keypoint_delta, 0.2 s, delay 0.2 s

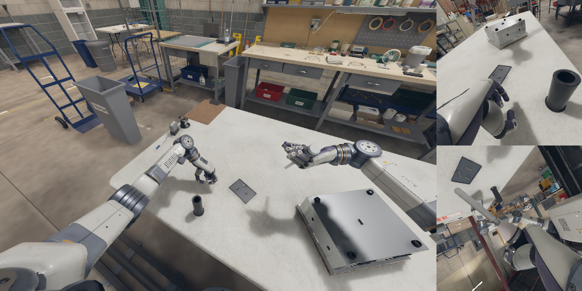R 237 387 398, -76 -19 62, -64 42 -65, 0, tips 16 41 123, 17 49 125, 7 41 75, -10 39 73, -22 38 71. L -57 663 418, -3 93 -36, -100 0 9, 9, tips 17 -30 106, 18 -65 108, 6 -43 74, -10 -40 66, -21 -39 59. Base. Camera 1467, 0 70 72, 100 0 0

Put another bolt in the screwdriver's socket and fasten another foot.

R457555453471478450477484450t507531485i508468480m500500497r500501493l501502489 L577484476505510537490509529t500496499i501504498m500500495r500500495l501499496 B500500500
